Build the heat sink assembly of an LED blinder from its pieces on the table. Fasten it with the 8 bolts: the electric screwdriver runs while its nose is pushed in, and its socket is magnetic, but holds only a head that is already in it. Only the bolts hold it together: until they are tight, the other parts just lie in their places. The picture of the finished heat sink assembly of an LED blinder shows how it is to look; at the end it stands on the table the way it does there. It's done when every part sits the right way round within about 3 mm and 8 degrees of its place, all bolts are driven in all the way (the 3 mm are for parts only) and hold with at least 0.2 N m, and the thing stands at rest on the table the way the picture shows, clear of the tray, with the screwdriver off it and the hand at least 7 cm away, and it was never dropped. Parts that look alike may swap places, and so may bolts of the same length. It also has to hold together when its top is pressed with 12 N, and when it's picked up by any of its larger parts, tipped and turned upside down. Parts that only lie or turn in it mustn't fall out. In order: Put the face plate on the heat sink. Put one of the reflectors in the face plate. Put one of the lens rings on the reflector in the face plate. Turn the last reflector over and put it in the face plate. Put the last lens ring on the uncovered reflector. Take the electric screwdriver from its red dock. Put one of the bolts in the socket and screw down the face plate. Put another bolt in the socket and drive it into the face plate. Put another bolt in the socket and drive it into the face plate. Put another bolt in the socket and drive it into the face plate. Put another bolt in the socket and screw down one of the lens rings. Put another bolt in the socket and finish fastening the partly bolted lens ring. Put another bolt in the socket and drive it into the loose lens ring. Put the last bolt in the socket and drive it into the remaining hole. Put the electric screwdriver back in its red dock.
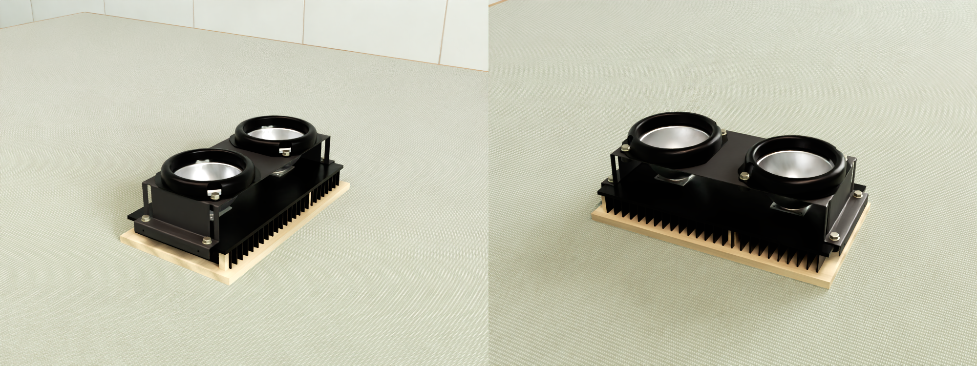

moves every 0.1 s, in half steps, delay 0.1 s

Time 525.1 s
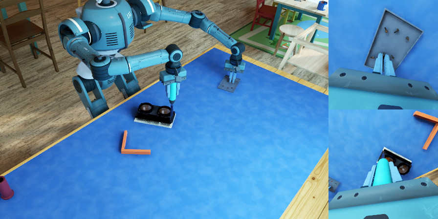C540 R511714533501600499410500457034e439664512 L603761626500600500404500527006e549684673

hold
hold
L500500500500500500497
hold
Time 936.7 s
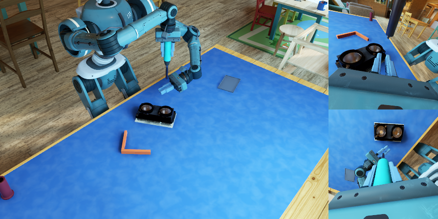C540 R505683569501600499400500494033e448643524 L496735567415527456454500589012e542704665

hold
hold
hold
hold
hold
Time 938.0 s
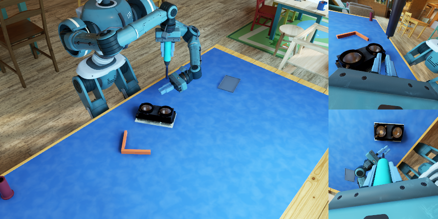C540 R505683569501600499400500494033e448643524 L496735567415527456454500589012e542704665

hold
hold
hold
hold
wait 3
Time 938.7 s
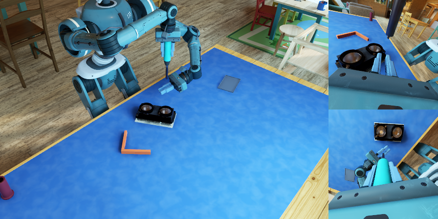C540 R505683569501600499400500494033e448643524 L496735567415527456454500589012e542704665

hold
hold
hold
hold
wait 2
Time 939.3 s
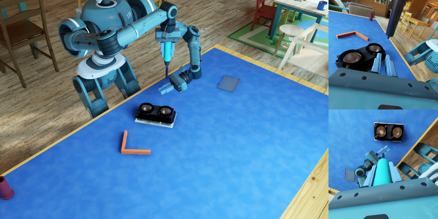C540 R505683569501600499400500494033e448643524 L496735567415527456454500589012e542704665

hold
hold
hold
hold
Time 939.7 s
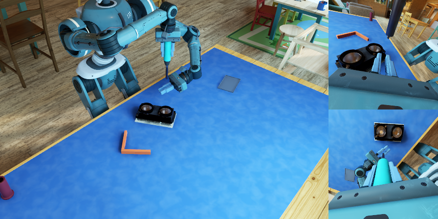C540 R505683569501600499400500494033e448643524 L496735567415527456454500589012e542704665

hold
hold
hold
hold
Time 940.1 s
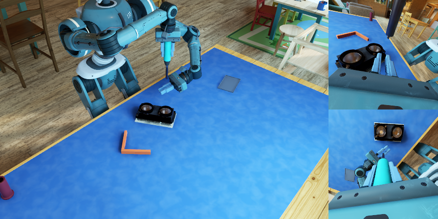C540 R505683569501600499400500494033e448643524 L496735567415527456454500589012e542704665

hold
hold
hold
hold
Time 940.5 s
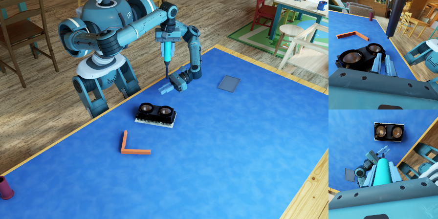C540 R505683569501600499400500494033e448643524 L496735567415527456454500589012e542704665

hold
hold
hold
hold
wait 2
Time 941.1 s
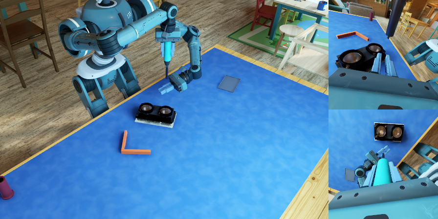C540 R505683569501600499400500494033e448643524 L496735567415527456454500589012e542704665

hold
hold
hold
L500500500500500500496
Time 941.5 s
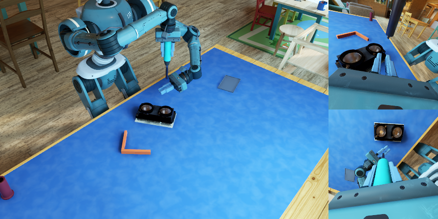C540 R505683569501600499400500494033e448643524 L496735567415527456454500589012e542704665

L499498498498500505500
L499496498494500511500
R495502498 L495492498491500521500
R485506495 L495488498486500529500
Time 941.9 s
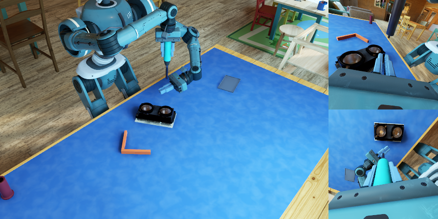C540 R505683569501600499400500494033e448643524 L496734567413521455454500589006e541705664

R470516490 L494486496485500527500e469546497
R458526486 L495490498489500521500
R463536488 L497494499494500513500
R478540493
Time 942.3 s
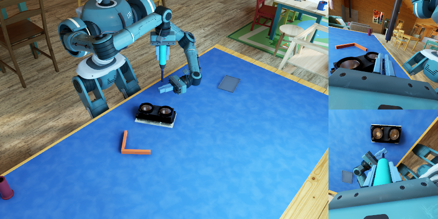C540 R498688567501600499400501494033e444645520 L495732566411501454454499589006e536713664

R492532497501500502500
R497520499
R500508500 L498500501
R500502500
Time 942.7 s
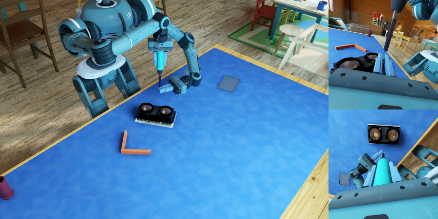C540 R496694567500600499400500494033e442649517 L495732566411500454454499589006e535714664

hold
R500498500
hold
hold
hold
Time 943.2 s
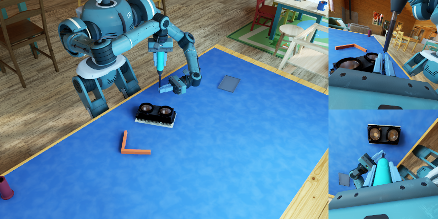C540 R497694567500600499400500494033e442649517 L495732566411500454454499589006e535714664

hold
hold
hold
hold
hold
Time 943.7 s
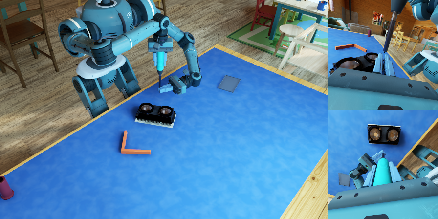C540 R497694567500600499400500494033e442649517 L495732566411500454454499589006e535714664

hold
hold
hold
hold
hold
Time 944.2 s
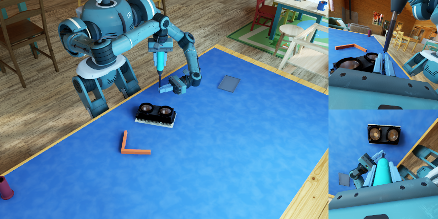C540 R497694567500600499400500494033e442649517 L495732566411500454454499589006e535714664

hold
hold
hold
hold
hold
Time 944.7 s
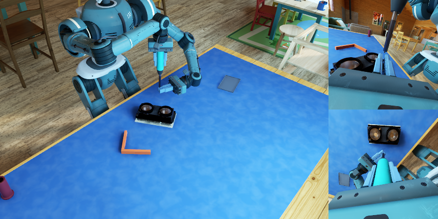C540 R497694567500600499400500494033e442649517 L495732566411500454454499589006e535714664

hold
hold
hold
hold
hold
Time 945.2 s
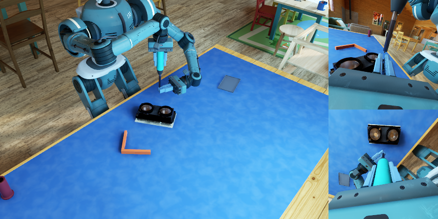C540 R497694567500600499400500494033e442649517 L495732566411500454454499589006e535714664

hold
hold
hold
hold
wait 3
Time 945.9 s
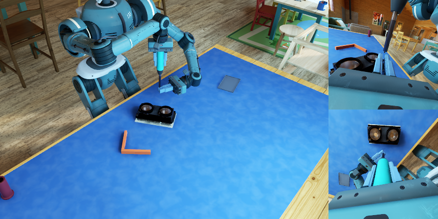C540 R497694567500600499400500494033e442649517 L495732566411500454454499589006e535714664

hold
hold
hold
hold
hold
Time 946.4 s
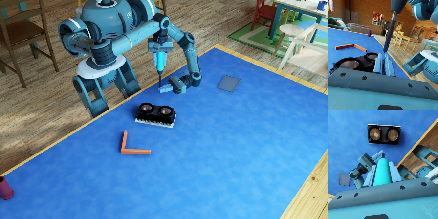C540 R497694567500600499400500494033e442649517 L495732566411500454454499589006e535714664

hold
hold
hold
hold
hold
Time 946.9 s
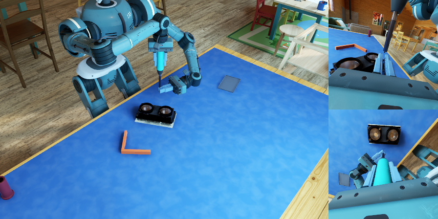C540 R497694567500600499400500494033e442649517 L495732566411500454454499589006e535714664

hold
hold
hold
hold
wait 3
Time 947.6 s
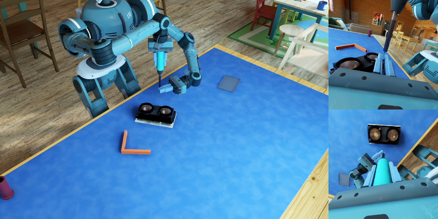C540 R497694567500600499400500494033e442649517 L495732566411500454454499589006e535714664

hold
hold
hold
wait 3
R500500500
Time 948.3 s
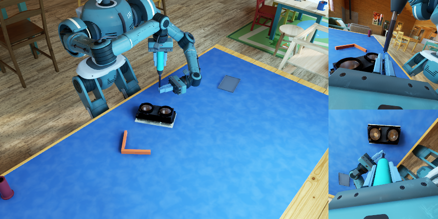C540 R497694567500600499400500494033e442649517 L495732566411500454454499589006e535714664

R500502500
R500504500
R500504500
R500502500
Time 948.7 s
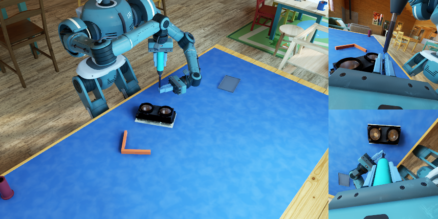C540 R497695567500600499400500494033e442649517 L495732566411500454454499589006e535714664

R500502500
R500502500
R500502500
R500502500
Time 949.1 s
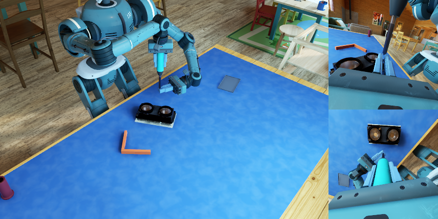C540 R497696567500600499400500494033e442650517 L495732566411500454454499589006e535714664

R501504502
hold
R500502500
R499502498
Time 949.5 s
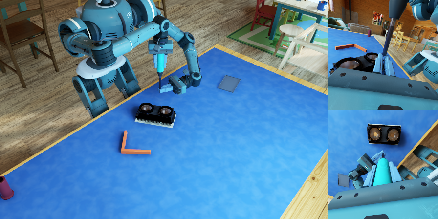C540 R497697567500600499400500494033e442650517 L495732566411500454454499589006e535714664

R499504498
R500498500
hold
hold
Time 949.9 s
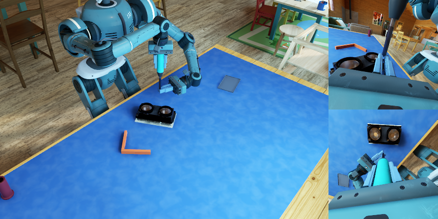C540 R497697566500600499400500494033e442651516 L495732566411501454454499589006e535714664

L500500500
hold
hold
hold
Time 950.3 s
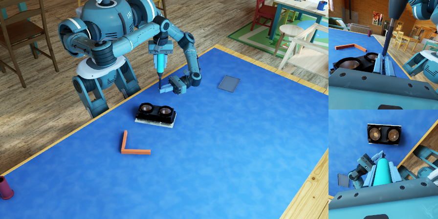C540 R497697566500600499400500494033e442650517 L495732566411501454454499589006e535714664

hold
L500500500500500500494
hold
hold
